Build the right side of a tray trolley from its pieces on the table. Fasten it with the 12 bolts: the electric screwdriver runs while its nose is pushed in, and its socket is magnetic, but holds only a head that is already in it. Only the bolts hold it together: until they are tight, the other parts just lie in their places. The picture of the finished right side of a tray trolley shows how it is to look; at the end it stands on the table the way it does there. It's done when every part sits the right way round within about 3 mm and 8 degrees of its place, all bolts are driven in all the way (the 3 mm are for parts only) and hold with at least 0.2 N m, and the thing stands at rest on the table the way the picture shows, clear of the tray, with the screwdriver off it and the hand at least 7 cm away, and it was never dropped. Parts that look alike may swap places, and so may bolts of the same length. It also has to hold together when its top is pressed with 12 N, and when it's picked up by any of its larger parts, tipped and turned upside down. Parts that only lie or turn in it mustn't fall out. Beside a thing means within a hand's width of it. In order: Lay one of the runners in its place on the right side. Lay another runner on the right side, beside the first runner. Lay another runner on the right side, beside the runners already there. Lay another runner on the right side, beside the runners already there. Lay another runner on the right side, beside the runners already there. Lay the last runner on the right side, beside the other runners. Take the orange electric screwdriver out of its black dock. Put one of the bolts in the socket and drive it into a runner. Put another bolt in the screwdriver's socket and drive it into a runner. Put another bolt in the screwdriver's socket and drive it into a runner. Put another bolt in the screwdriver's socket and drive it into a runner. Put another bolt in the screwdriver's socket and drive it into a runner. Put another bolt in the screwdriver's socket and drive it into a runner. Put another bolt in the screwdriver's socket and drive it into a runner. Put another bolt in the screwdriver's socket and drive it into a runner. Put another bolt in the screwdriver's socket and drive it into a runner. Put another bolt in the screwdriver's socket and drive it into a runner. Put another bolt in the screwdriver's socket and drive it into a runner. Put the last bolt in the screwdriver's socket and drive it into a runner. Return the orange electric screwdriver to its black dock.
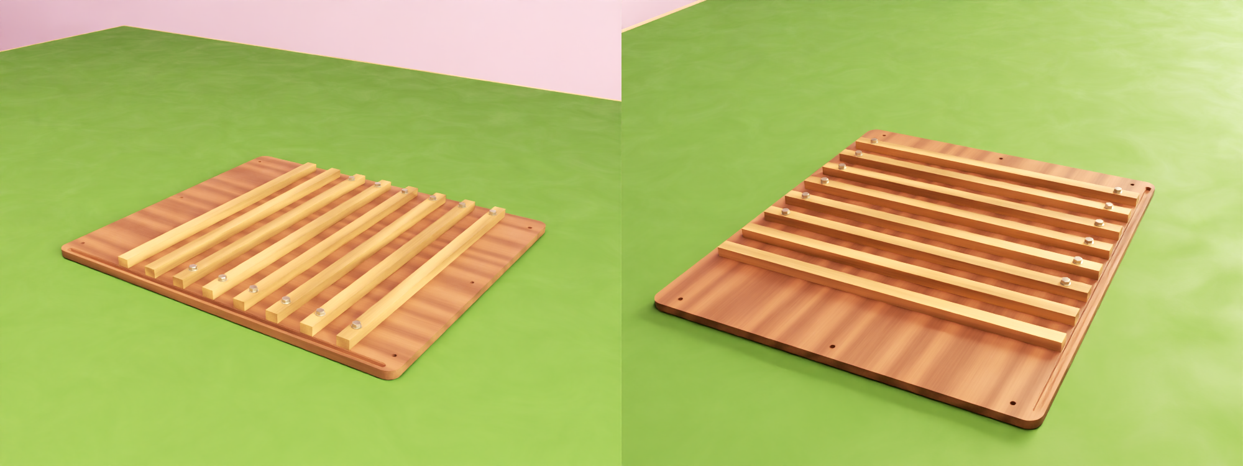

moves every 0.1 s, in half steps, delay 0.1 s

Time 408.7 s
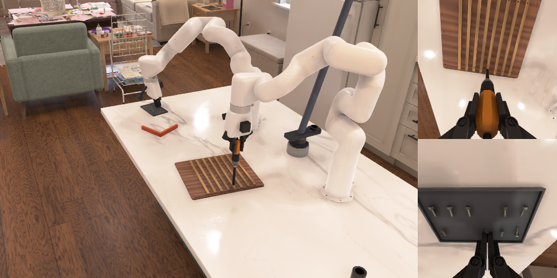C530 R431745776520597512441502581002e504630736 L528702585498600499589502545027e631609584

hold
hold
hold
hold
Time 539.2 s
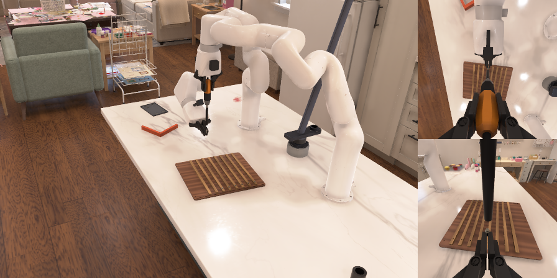C530 R498718647542537417411500455002e534612719 L499665644498600501589502545027e591621591

hold
L500498500501500498500
hold
hold
hold
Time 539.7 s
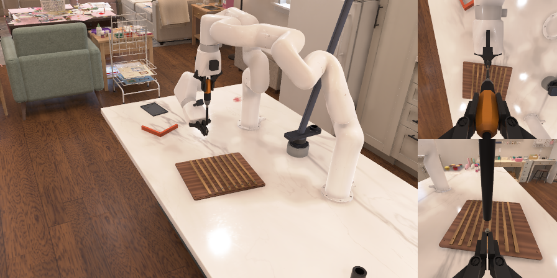C530 R498718647542537417411500455002e534612719 L499665644498600501589501545027e591622591

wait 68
L500502500
L500508500
L500516500
L500522500
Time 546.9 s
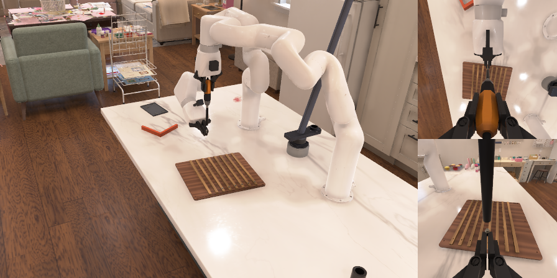C530 R498718647542537417411500455002e534612719 L499666644498600501589501545027e591621591

L500522500
L498516499
R500498500 L498506499
L500504500
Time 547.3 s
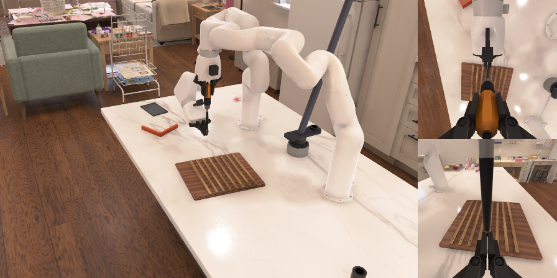C530 R498718647542537417411500455002e534612719 L499670644498600501589501545027e591621591

L500504500
L500502500
L500502500500482500500
L501500498500454500500
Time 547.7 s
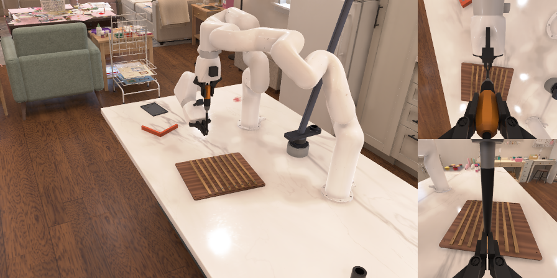C530 R498718647542537417411500455002e534612719 L499671644498600501588501547027e592621591

L500500500500430500500
L502500501500412500500
L502500501499420502500
L502500501500446500500
